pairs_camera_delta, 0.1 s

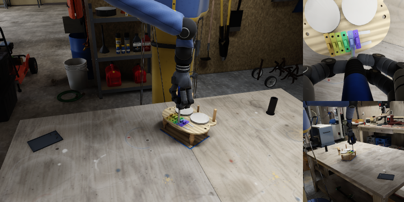R 131 23 1161, -3 89 46, 44 42 -79, 10, tips 0 -18 157, 15 15 159, -15 13 159. Base. Camera 793, 0 -87 -50

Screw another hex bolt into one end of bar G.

position x=+0 y=+0 z=+1 grip=-9 thumb thumb_x=+0 thumb_y=+14 thumb_z=-9 index index_x=+0 index_y=-13 index_z=-7 middle middle_x=+0 middle_y=-10 middle_z=-6 | base forward=+0 left=+0 turn_left=+0.0
